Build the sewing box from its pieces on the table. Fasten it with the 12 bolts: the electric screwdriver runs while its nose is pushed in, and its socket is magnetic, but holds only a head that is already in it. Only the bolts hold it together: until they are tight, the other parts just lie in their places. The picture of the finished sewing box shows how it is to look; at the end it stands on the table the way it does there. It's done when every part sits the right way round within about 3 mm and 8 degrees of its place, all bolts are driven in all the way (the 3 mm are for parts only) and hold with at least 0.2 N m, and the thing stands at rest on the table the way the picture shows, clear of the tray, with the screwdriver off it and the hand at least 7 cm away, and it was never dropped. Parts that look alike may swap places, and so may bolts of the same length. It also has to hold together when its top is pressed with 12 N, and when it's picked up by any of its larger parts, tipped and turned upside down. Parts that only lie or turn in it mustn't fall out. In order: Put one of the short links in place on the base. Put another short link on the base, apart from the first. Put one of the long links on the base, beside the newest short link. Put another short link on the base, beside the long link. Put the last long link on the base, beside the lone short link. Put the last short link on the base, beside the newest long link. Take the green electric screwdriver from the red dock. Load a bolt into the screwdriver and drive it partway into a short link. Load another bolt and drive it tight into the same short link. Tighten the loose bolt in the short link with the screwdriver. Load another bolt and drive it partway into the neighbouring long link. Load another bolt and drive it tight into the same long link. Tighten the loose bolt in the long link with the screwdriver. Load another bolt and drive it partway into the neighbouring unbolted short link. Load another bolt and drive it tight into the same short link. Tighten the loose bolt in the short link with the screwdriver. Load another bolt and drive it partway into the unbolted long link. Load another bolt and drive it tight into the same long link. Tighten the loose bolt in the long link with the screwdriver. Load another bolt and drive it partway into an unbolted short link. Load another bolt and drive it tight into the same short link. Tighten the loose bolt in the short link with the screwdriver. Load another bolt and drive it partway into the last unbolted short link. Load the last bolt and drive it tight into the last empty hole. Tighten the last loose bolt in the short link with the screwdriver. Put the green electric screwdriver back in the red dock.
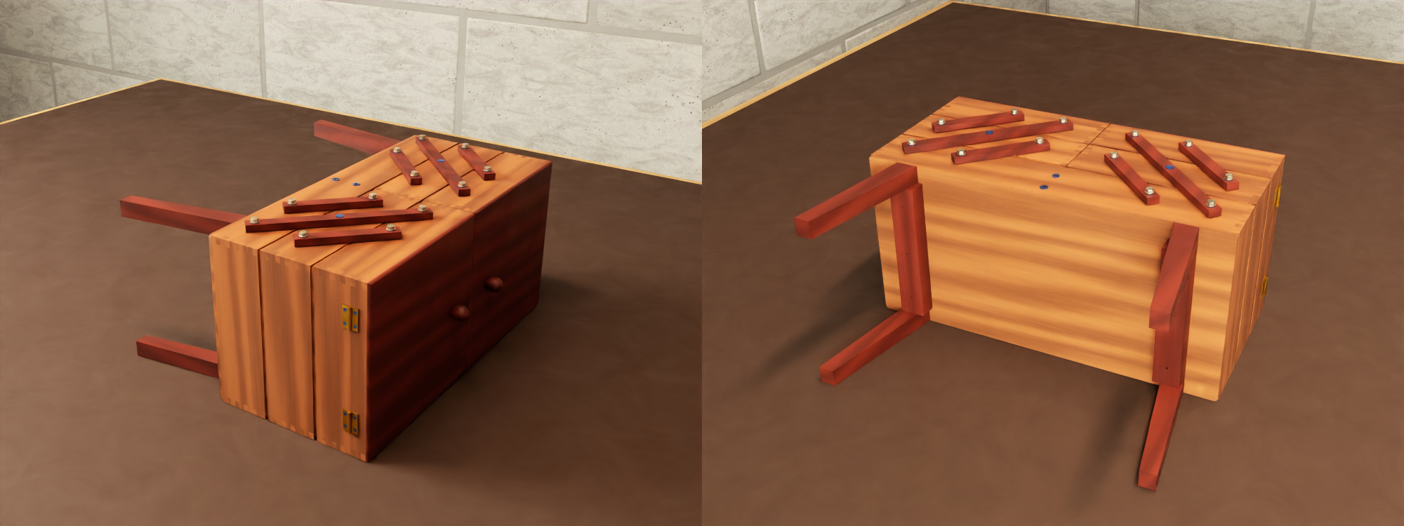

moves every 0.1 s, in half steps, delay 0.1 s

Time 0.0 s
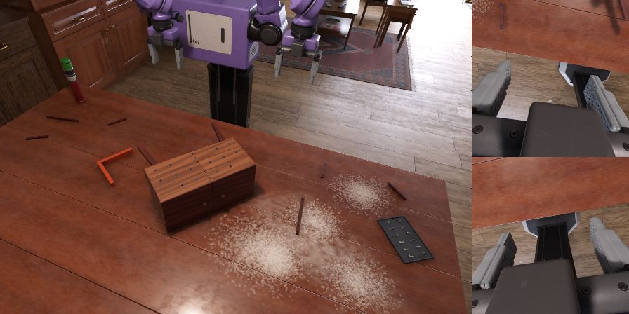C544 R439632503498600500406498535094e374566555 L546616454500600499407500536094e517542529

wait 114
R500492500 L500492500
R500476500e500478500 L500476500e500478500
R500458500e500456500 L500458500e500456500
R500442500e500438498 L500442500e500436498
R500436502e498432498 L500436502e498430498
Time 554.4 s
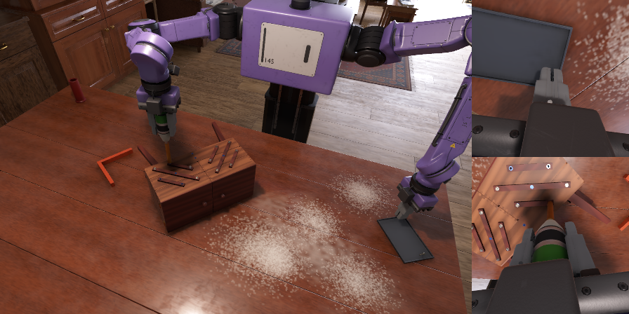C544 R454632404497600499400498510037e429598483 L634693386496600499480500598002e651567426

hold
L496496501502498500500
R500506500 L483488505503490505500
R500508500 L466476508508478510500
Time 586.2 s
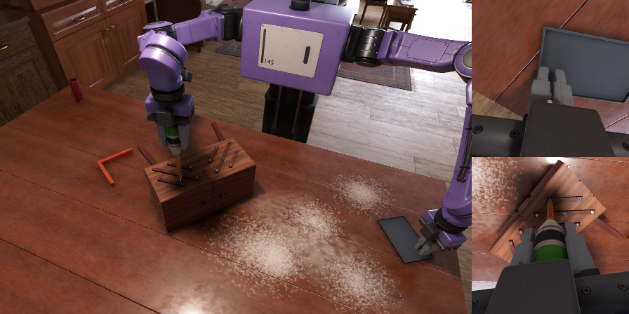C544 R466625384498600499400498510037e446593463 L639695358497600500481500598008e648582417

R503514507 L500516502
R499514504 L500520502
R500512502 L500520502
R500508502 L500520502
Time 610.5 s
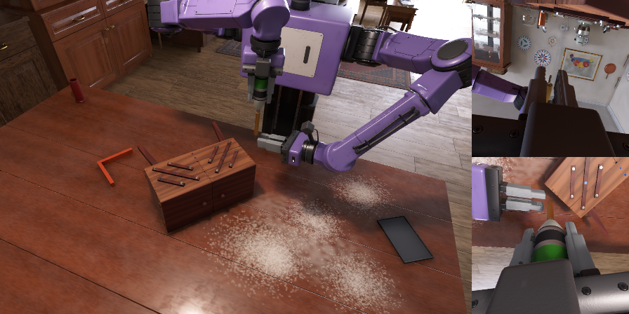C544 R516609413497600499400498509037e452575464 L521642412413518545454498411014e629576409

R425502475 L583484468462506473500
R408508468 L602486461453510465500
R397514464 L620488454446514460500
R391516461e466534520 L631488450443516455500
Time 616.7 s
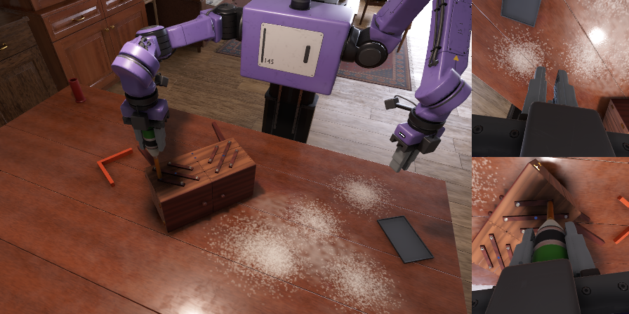C544 R450631388498600500400498510037e439598469 L605637382500600499406500467014e619531448

R498498498
R501498496
R503500496
R504498499
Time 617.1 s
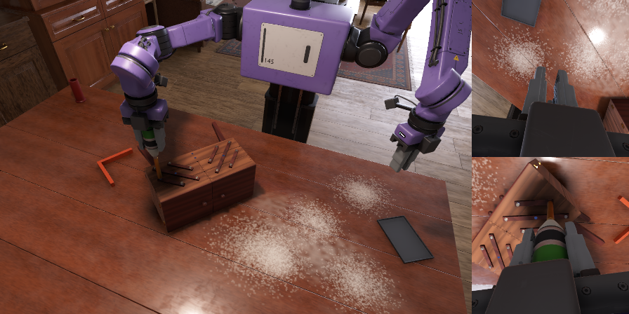C544 R450631388498600501400498510037e440598469 L605637382500600499406500467014e619531448

hold
R504498503
R501500504
hold
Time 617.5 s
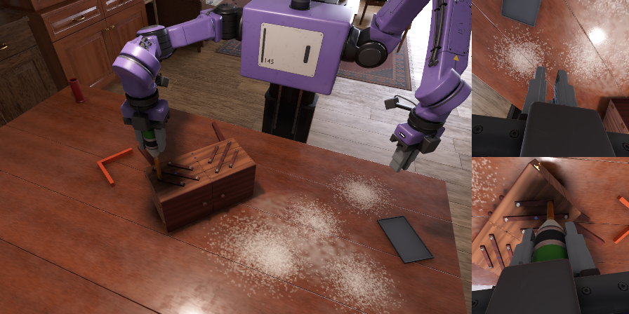C544 R450631388497600501400497510037e440598469 L605637382500600499406500467014e619531448

R499500504
R500500502
R498500500
hold
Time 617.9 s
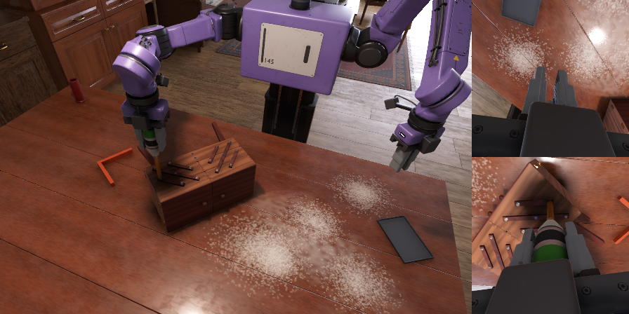C544 R450631388498600500400498510037e439598469 L605637382500600499406500467014e619531448

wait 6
R500502500
R502504500
R502508500
R500510500
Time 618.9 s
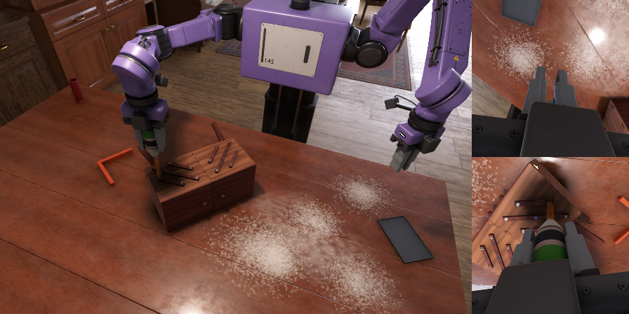C544 R450631388498600500400498510037e439598469 L605637382500600499406500467014e619531448

R500510500
hold
R500508500
hold
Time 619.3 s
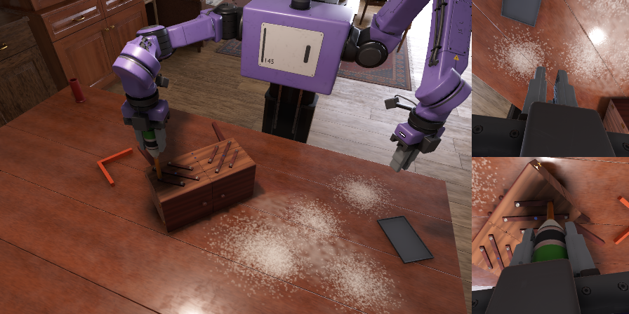C544 R450632388497600500400497510037e439598469 L605637382500600499406500467014e619531448

hold
hold
hold
hold
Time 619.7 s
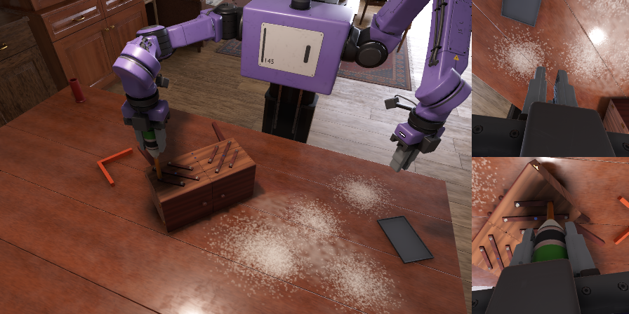C544 R450632388497600500400497510037e439598469 L605637382500600499406500467014e619531448

hold
hold
hold
hold
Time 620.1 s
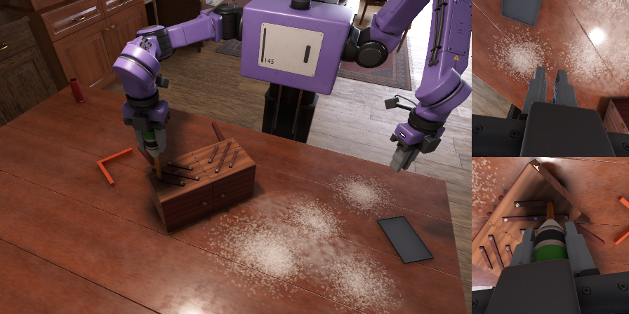C544 R450632388497600500400497510037e439598469 L605637382500600499406500467014e619531448

hold
hold
R500506500
hold
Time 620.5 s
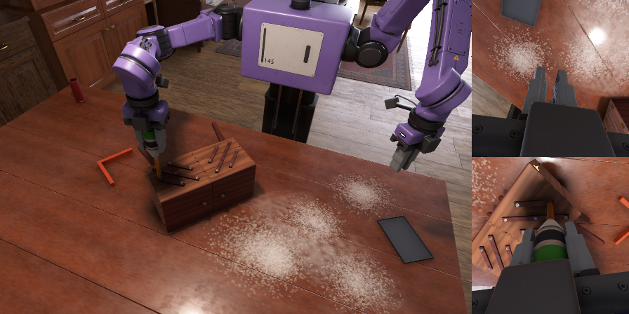C544 R450632388497600500400497510037e439598469 L605637382500600499406500467014e619531448

hold
hold
hold
hold
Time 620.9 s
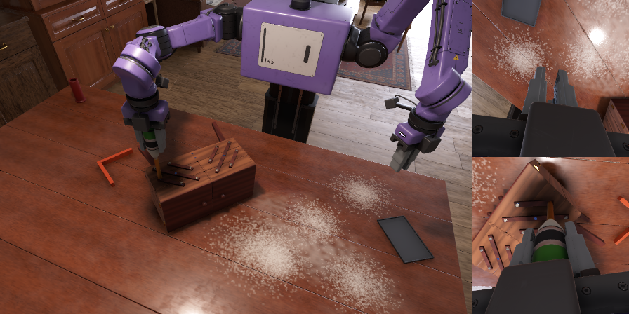C544 R450632388497600500400497510037e439598469 L605637382500600499406500467014e619531448

R500506500
R500508500
hold
R500510500
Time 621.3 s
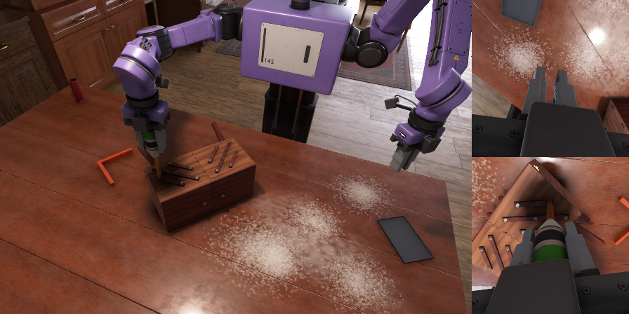C544 R450632388497600500400497510037e439598469 L605637382500600499406500467014e619531448

hold
hold
R500508500
hold
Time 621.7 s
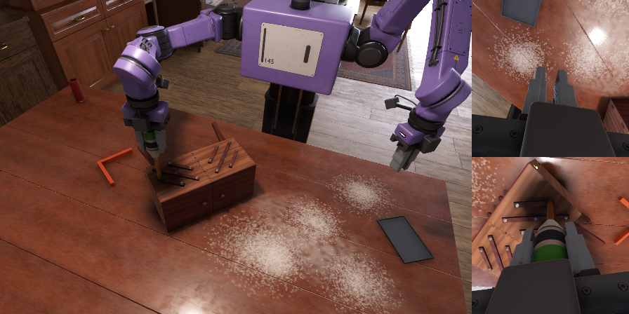C544 R450632388497600500400497510037e439599469 L605637382500600499406500467014e619531448

R500508500
hold
hold
hold
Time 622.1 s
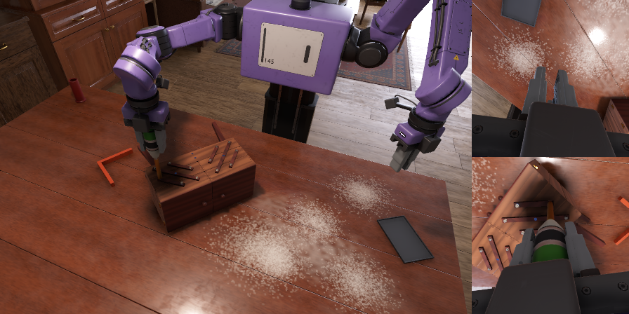C544 R450633388497600500400497509037e439599469 L605637382500600499406500467014e619531448

hold
hold
hold
hold
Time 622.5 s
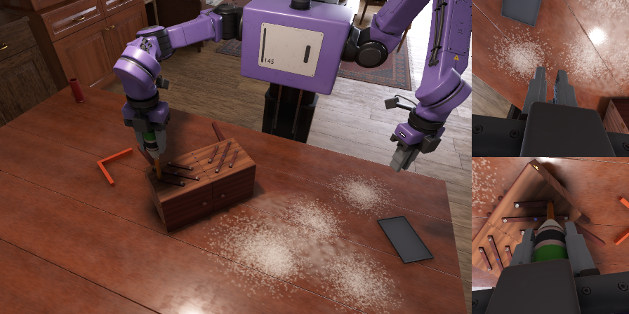C544 R450633388497600500400497509037e439599469 L605637382500600499406500467014e619531448

hold
hold
hold
hold
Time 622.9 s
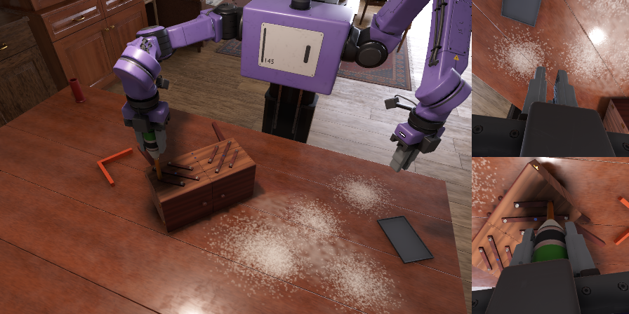C544 R450633388497600500400497509037e439599469 L605637382500600499406500467014e619531448

hold
hold
hold
hold
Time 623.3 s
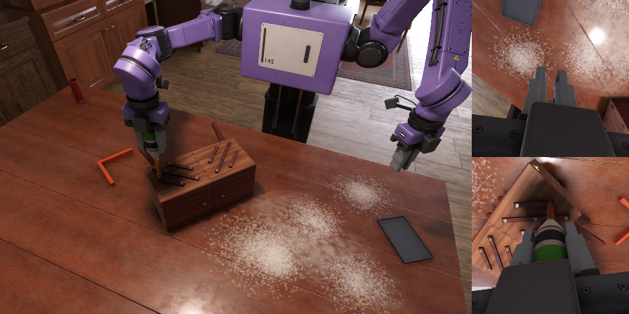C544 R450633388497600500400497509037e439599469 L605637382500600499406500467014e619531448

hold
hold
hold
hold
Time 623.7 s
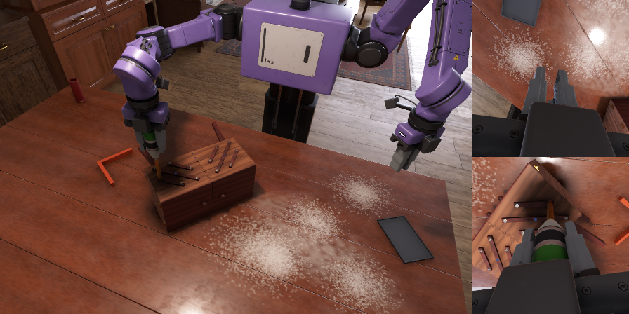C544 R450633388497600500400497509037e439599469 L605637382500600499406500467014e619531448

hold
hold
hold
hold
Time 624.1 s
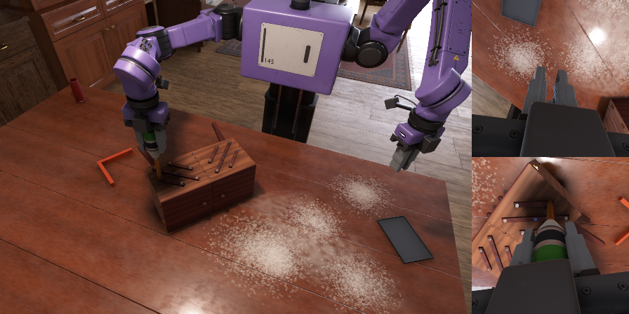C544 R450633388497600500400497509037e439599469 L605637382500600499406500467014e619531448

hold
R500500500
R500490500
R500478500
R500464500e505486495
R511450498
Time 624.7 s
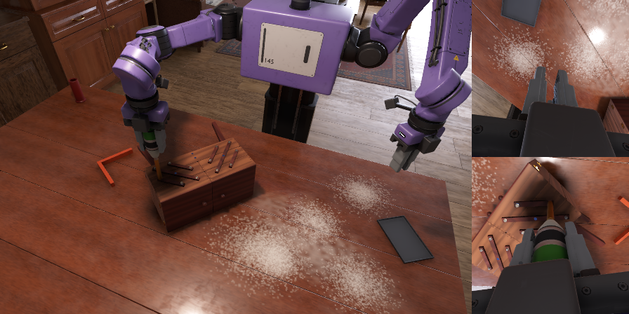C544 R450632388498600501400498509037e440597469 L605637382500600499406500467014e619532448

R532442491
R557458488
R572476480
R575496479498500500500e527498474
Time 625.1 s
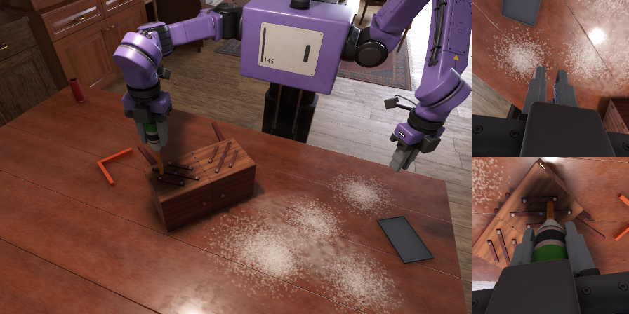C544 R455624387498600500400498510037e443593466 L605637382500600499406500467014e619531447

R564514483 Le502502502
R546522490498500500500
R527526497
R513520498
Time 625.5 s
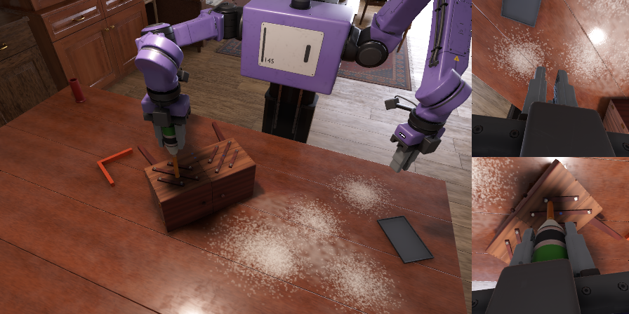C544 R465627384498600500400498510037e446596463 L605637382500600499406500467014e619531448

hold
R502504500
hold
hold
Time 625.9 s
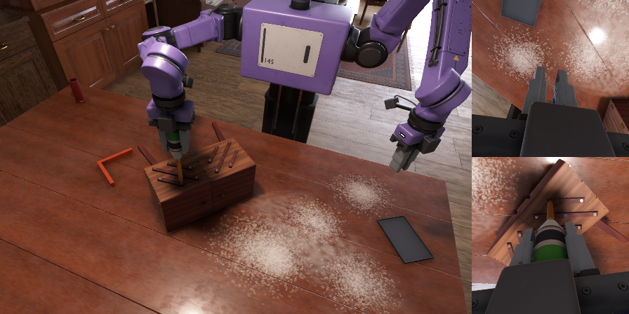C544 R466629384498600500400498510037e446596463 L605637382500600499406500467014e619531448

hold
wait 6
R500500502
R500506502
R500508502
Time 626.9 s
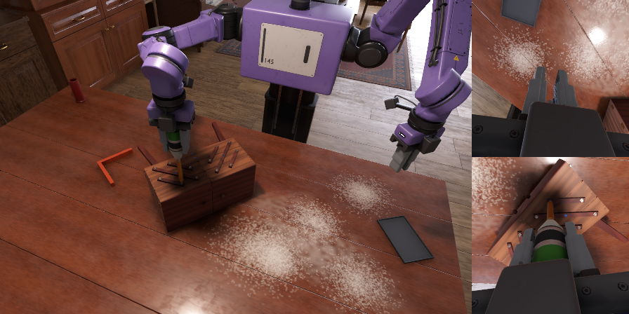C544 R466629384498600499400498510037e446597464 L605637382500600499406500467014e619531448

R500508502
R500506502
R500508502
R500508502
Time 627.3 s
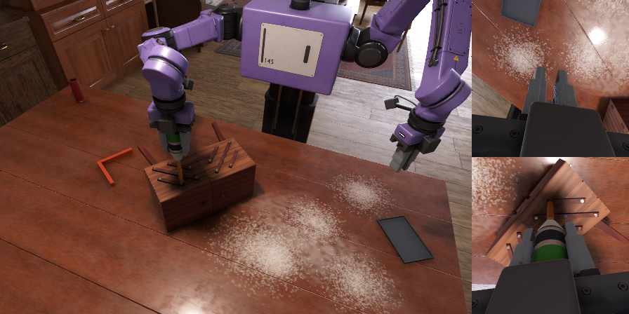C544 R466631384498600499400498510037e445597464 L605637382500600499406500467014e619531448

R500510500
R500508500
R500506500
hold
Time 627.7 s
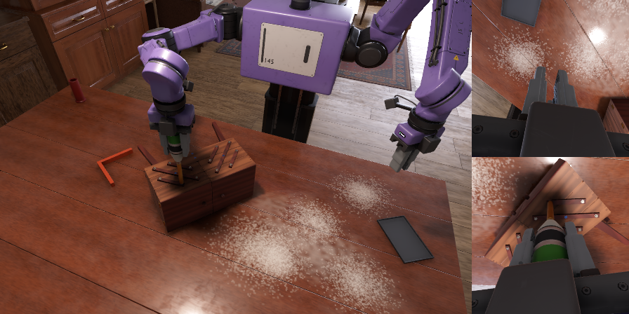C544 R466632384498600500400498510037e445598464 L605637382500600499406500467014e619531448

R502506500
hold
hold
R500504502
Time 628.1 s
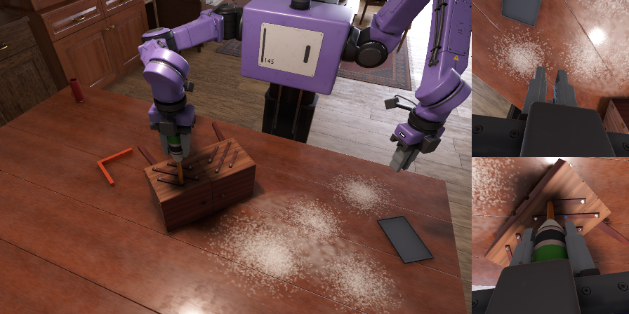C544 R466632384497600499400497510037e445598464 L605637382500600499406500467014e619531447

hold
R500506500
R500510500
hold
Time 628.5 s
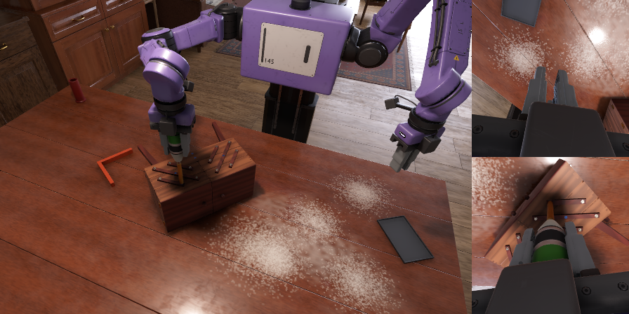C544 R466632385498600499400498510037e445598464 L605637382500600499406500467014e619531448

hold
R500508500
hold
R500510500
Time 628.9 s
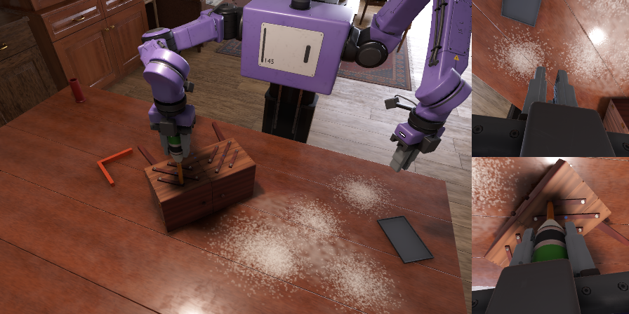C544 R466632385497600499400498510037e445598464 L605637382500600499406500467014e619531448

hold
hold
R500510500
hold
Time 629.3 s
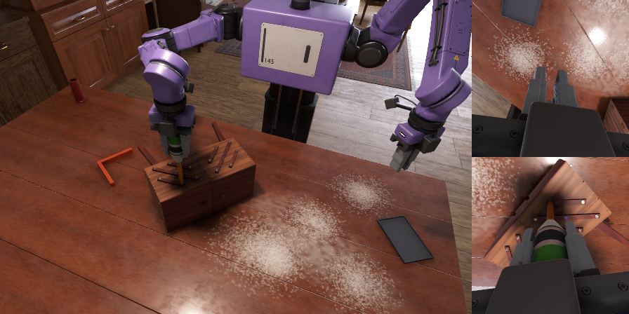C544 R466633385497600499401498510037e445598464 L605637382500600499406500467014e619531448

hold
hold
hold
hold
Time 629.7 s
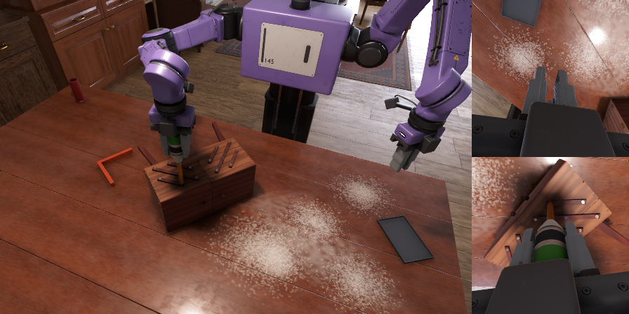C544 R466633385497600499401498510037e445598464 L605637382500600499406500467014e619531448

hold
hold
hold
hold
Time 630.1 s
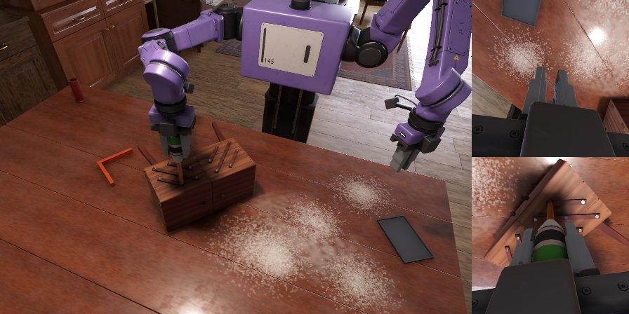C544 R466633385497600499401498510037e445598464 L605637382500600499406500467014e619531448

hold
hold
hold
hold
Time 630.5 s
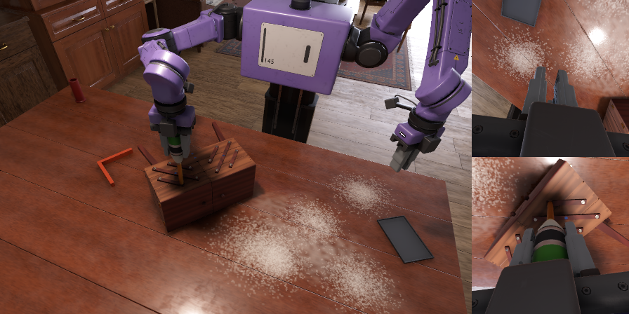C544 R466633385498600499401498510037e445599464 L605637382500600499406500467014e619531448

hold
hold
hold
hold
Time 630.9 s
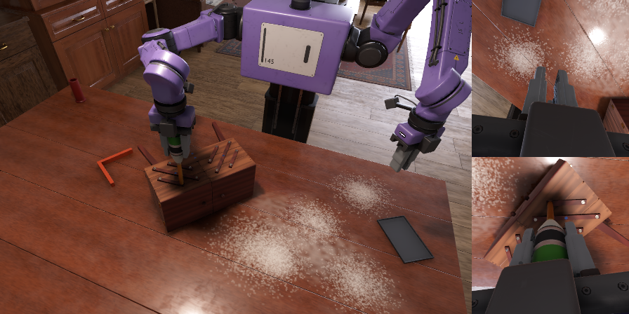C544 R466633385498600499401498510037e445599464 L605637382500600499406500467014e619531448

hold
hold
hold
hold
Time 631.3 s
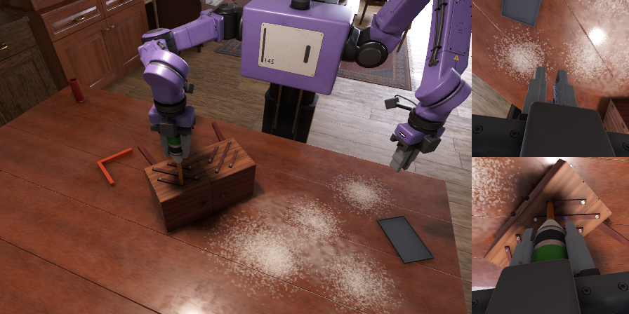C544 R466633385498600499400498509037e445599464 L605637382500600499406500467014e619531448

hold
hold
hold
hold
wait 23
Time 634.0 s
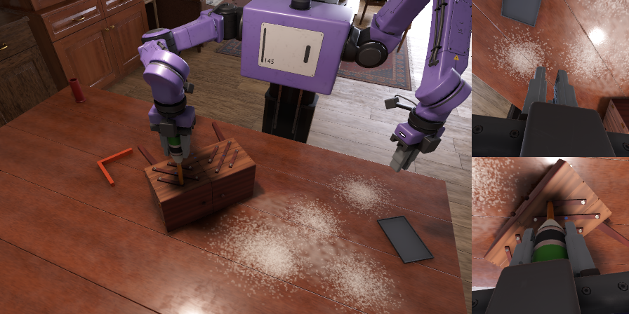C544 R466633385498600499401498510037e445599464 L605637382500600499406500467014e619531448

hold
hold
hold
hold
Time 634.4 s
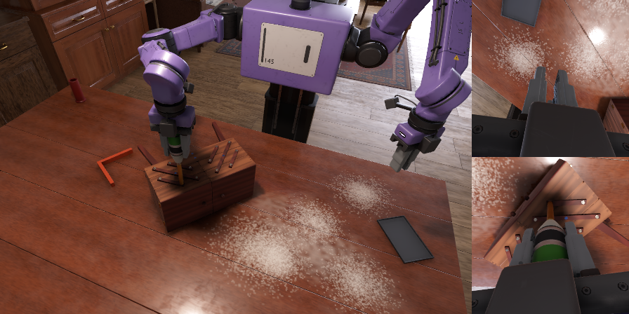C544 R466633385498600499401498510037e445599464 L605637382500600499406500467014e619531448

R500500500
R500490498
R500476498
R500462498
R502440500
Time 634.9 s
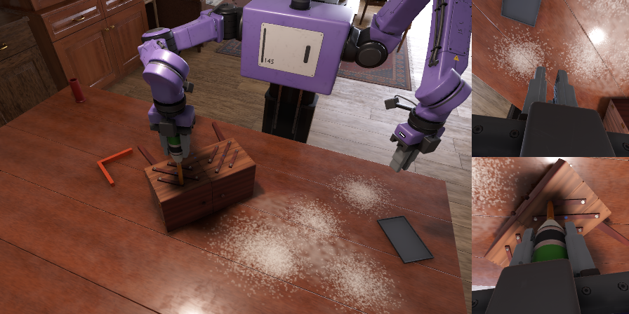C544 R466632384498600500400498510037e445597464 L605637382500600499406500467014e619532448

R502422502e509460493
R502420502 Le500500500
R500424500
R500440500
